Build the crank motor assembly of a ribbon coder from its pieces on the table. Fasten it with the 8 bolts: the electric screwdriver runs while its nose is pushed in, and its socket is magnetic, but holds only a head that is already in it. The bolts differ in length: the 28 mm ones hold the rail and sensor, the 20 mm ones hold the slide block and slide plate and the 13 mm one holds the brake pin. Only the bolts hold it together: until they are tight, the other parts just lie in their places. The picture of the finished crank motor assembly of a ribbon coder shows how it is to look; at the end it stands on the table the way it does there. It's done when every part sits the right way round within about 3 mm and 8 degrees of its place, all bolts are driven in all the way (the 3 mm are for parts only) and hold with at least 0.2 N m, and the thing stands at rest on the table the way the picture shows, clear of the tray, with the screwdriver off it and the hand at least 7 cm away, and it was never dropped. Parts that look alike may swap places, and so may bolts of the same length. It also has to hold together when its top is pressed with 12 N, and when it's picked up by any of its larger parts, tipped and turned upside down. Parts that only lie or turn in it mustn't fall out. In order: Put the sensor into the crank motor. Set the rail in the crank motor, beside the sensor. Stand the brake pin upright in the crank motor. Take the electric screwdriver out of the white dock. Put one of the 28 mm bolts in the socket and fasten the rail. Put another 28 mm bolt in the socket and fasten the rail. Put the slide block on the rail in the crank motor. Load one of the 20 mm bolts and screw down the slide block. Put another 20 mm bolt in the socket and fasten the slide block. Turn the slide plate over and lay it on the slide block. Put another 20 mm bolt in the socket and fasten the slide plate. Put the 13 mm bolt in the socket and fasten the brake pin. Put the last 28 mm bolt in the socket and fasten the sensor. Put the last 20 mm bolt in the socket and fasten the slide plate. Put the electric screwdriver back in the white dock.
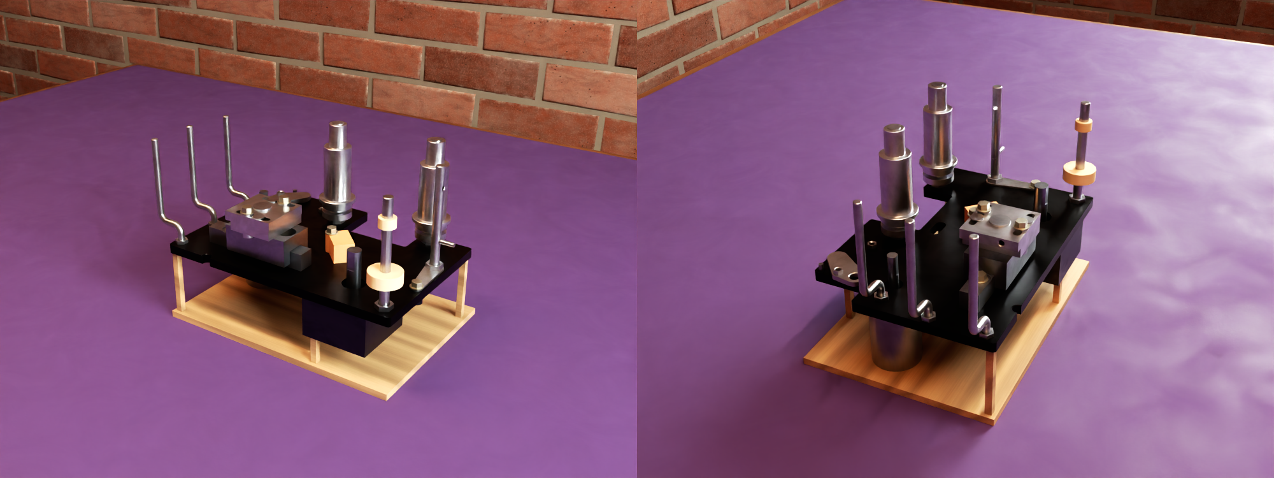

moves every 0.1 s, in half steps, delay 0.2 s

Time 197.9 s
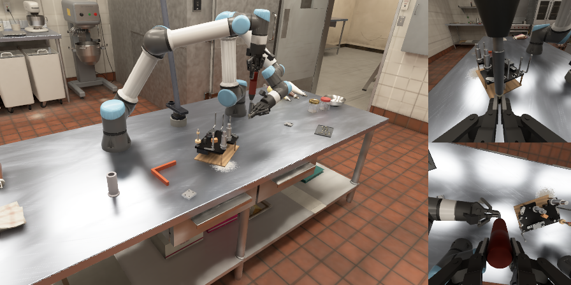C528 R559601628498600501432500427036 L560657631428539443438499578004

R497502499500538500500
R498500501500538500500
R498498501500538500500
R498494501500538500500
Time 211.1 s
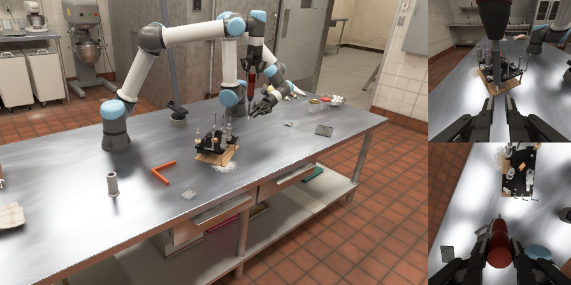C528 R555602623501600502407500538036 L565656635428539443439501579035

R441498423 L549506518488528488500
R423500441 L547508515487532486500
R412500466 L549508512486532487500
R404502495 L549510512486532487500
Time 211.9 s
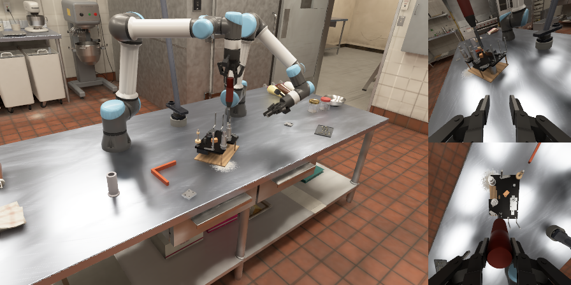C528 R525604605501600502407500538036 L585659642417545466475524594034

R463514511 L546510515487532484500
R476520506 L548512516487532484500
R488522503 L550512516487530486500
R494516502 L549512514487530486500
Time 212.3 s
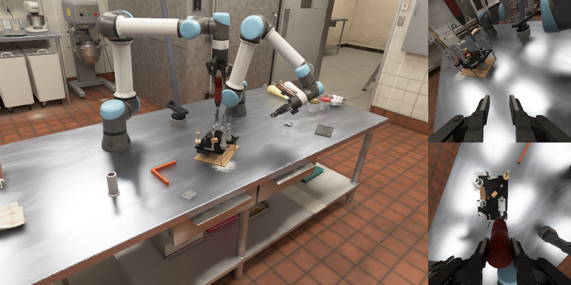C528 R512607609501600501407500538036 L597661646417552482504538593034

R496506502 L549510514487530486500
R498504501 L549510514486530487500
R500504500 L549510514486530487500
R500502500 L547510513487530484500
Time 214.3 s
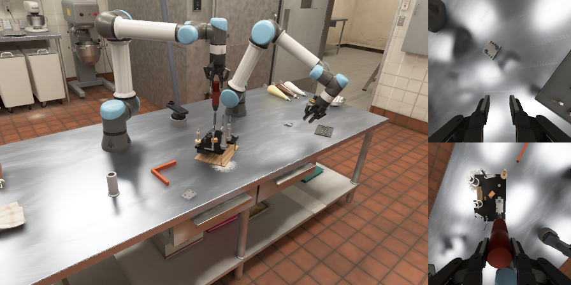C528 R511611609500600502407500538036 L650672661460590518592539506034

L549508512487530484500
L549508512485530485500
L550510511485530485500
L549510512485530485500
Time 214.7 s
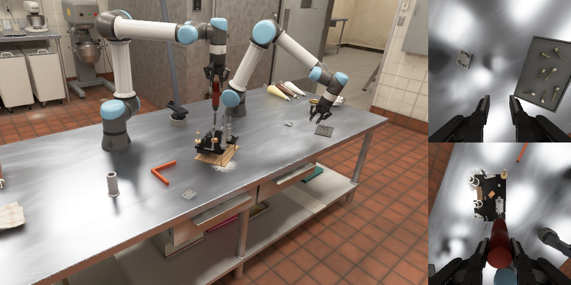C528 R511611609500600502407500538036 L663675664476596515594527478034

L547508513487528484500
L547508513487528484500
L544510512487528486500
L537510510488522488500
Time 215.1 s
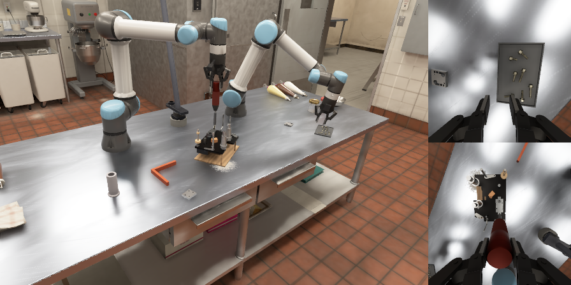C528 R511611609500600502407500538036 L674677667489599509588513455034

L531506506489518489500
L524504505492514492500
L514504503496508495500
hold
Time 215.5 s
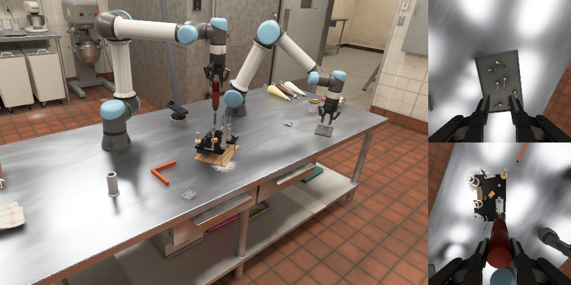C528 R511611609500600502407500538036 L682678669498600501580502441034

L500500500
hold
hold
hold
hold
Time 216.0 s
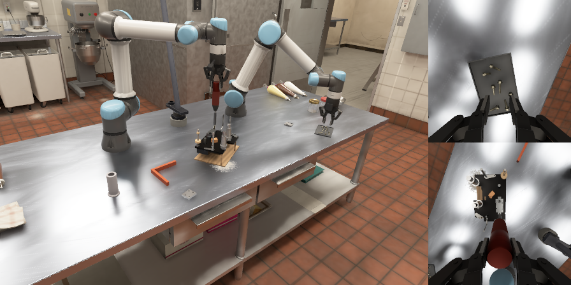C528 R511611609500600502407500538036 L683679669500600500579500439034

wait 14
R500502500
R501508502
R501510502
R501506502
R500504500
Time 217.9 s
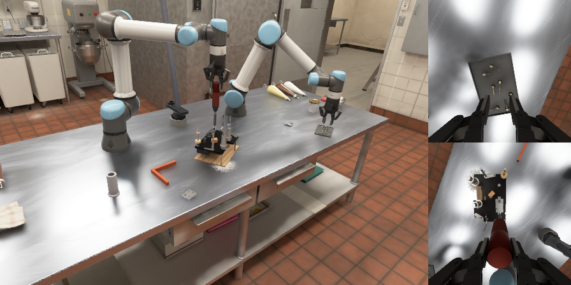C528 R511613610500600502407500538036 L683679669500600500579500439034

R500506500
R500504500
hold
hold
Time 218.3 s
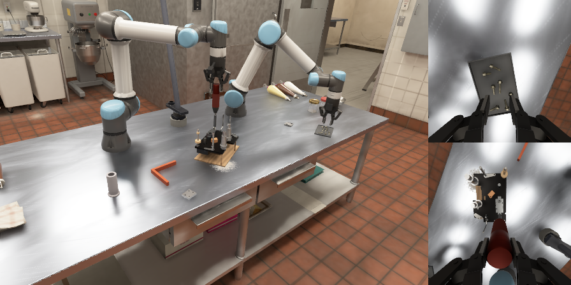C528 R511615610500600502407500538036 L683679669500600500579500439034

R500498500
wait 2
R500500500
R500506500
R500510500
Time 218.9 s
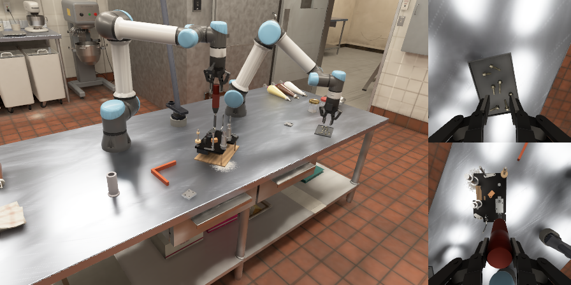C528 R511615610500600502407500538036 L683679669500600500579500439034

R501512502
R501512502
R500512500
R500510500
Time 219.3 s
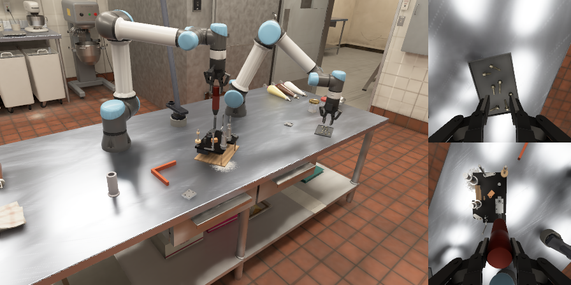C528 R511617610500600501407500538036 L683679669500600500579500439034

R500510500
R500512500
R500512500
hold
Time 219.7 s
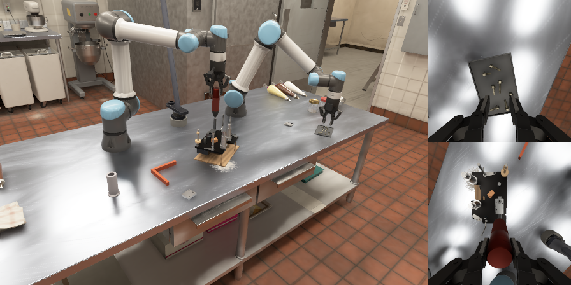C528 R511620610500600501407500538036 L683679669500600500579500439034

hold
R500510500
R500512500
hold
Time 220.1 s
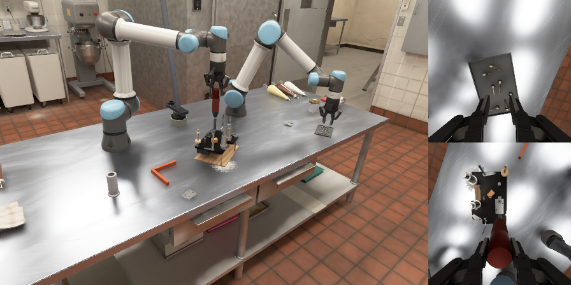C528 R511620610500600501407500538036 L683679669500600500579500439034

hold
R498512501
hold
hold
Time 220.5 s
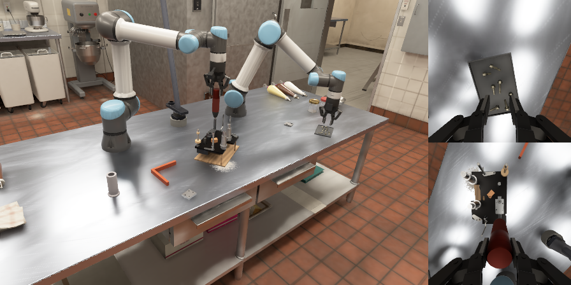C528 R511620610500600501407500538036 L683679669500600500579500439034

R501512502
hold
hold
hold
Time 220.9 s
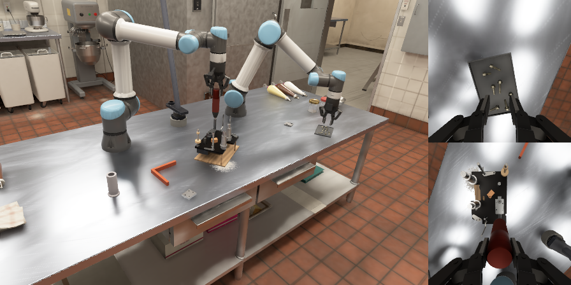C528 R512621610500600501407500538036 L683679669500600500579500439034

hold
R500512500
hold
hold
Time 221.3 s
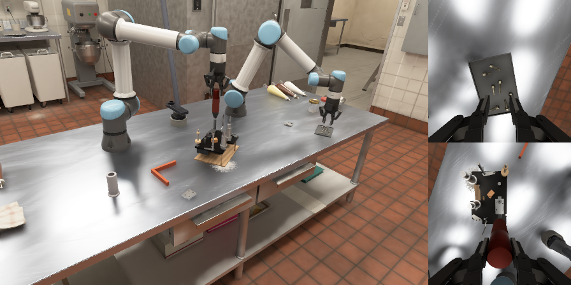C528 R512621610500600501407500538036 L683679669500600500579500439034

hold
R498512501
hold
hold
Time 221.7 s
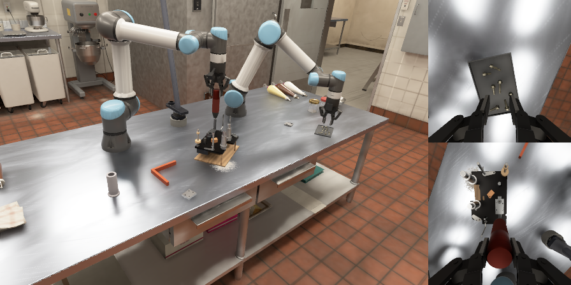C528 R512621610500600501407500538036 L683679669500600500579500439034

R500512500
hold
hold
hold
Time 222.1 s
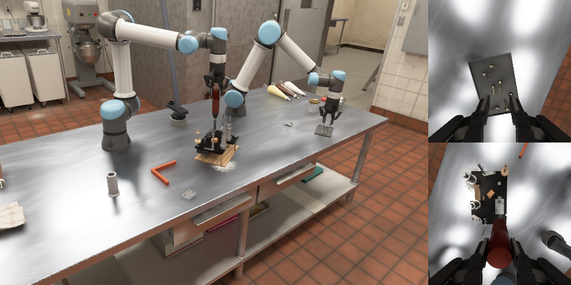C528 R511621610500600501407500538036 L683679669500600500579500439034

hold
R500512500
hold
hold
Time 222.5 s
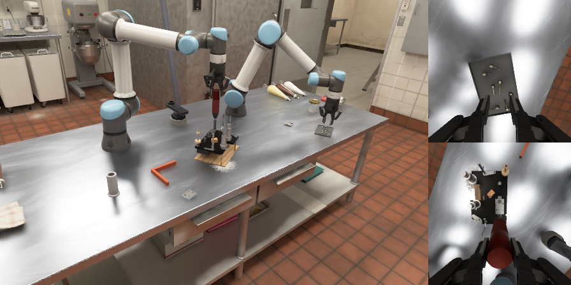C528 R511621610500600501407500537036 L683679669500600500579500439034

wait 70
R500504500 L499510498500500500476
R500488500 L500528496
R500472500 L498542494
R498462501 L498542496
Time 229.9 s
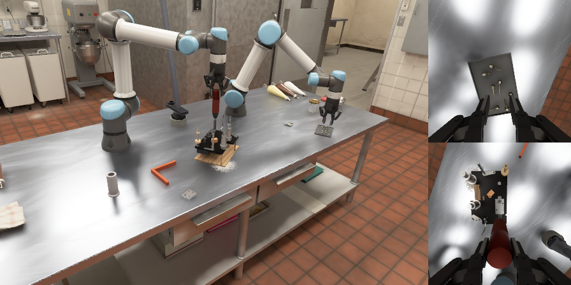C528 R512621610500600501407500538036 L683680669500600500579500439023

R500460500 L499532498
R500472500 L499520498
R500484500 L498512501
R500490500 L498510501
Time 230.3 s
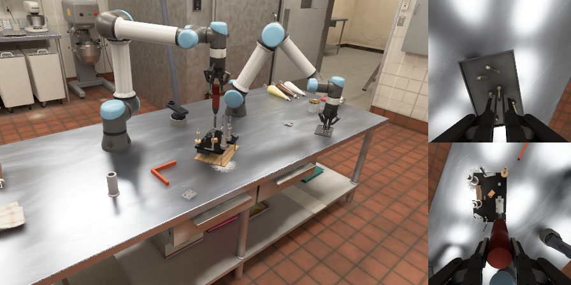C528 R511614610501600502407500538036 L683688668500600500579500439010

R500492500 L500506500
hold
R500496500
hold
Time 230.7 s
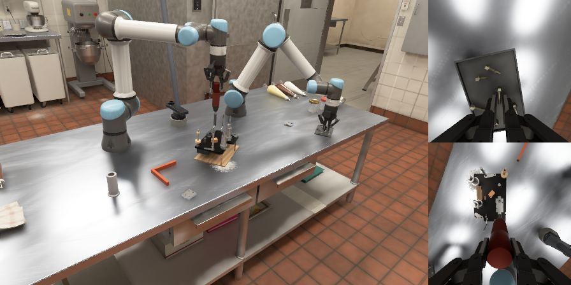C528 R511612610500600502407500538036 L682690668500600500579500439010

hold
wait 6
L500500500500500500490
hold
hold
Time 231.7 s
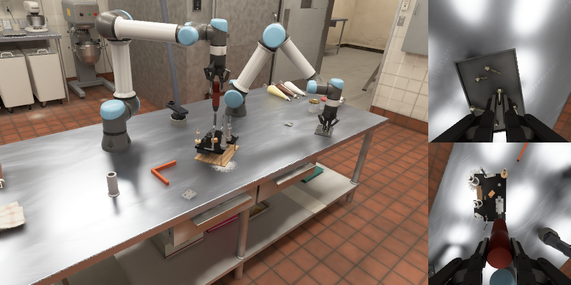C528 R511612610500600502407500538036 L682690668500600500579500439008

hold
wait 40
R502496499
R512488493 L497484499
R525476483 L494462496
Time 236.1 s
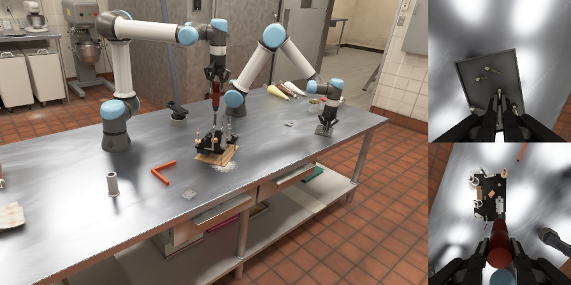C528 R512612610500600502407500538036 L682690668500600500579500439004

R544462470 L479450485504496500500
R560452463 L459454474514488503500
R572444459 L440462462523482503500
R575442457 L428472453528480505500
